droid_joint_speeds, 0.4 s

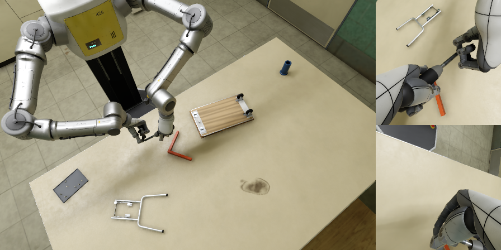R joints 64 49 -77 103 -113 51 106, 578 -88 853, 70 -6 -71, -49 68 -54, 0, tips 19 45 123, 20 56 124, 7 47 74, -11 44 66. L joints 90 37 -102 101 87 -54 41, 590 47 884, -39 32 -87, -63 59 50, 0, tips 25 -82 121, 25 -83 100, 6 -53 87, -12 -40 78. Torso joints 740. Base. Camera 1122 -135 1894, -41 23 -88, 57 82 -5

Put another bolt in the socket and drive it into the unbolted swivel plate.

[-0.03, 0.02, 0.00, 0.01, -0.01, -0.02, -0.02, 1.00, 0.000, 0.001, -0.001, -0.001, 0.002, 0.001, 0.000, 0.000, 0.000, 0.000, 0.000, 0.000, 0.00, 0.00, 0.00, 0.00, 0.00, 0.00, 0.00, 1.00, 0.000, 0.000, 0.000, 0.000, 0.000, 0.000, 0.000, 0.000, 0.000, 0.000, 0.000, 0.000, 0.000, 0.000, 0.000, 0.000]
